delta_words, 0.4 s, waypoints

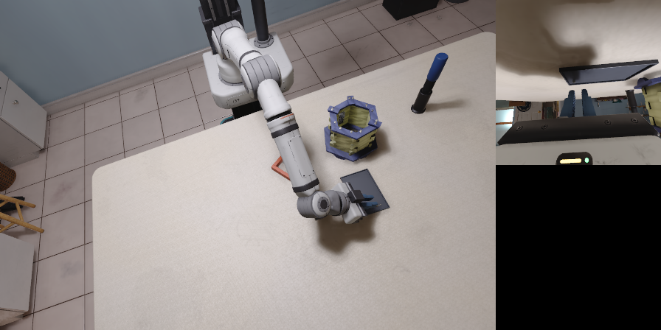R 219 894 373, 79 57 23, -28 0 96, 12. Base. Camera 937, -15 85 51, 98 17 0

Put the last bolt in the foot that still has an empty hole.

R down 9 near 8 ccw 1 tipright 3 B500500500
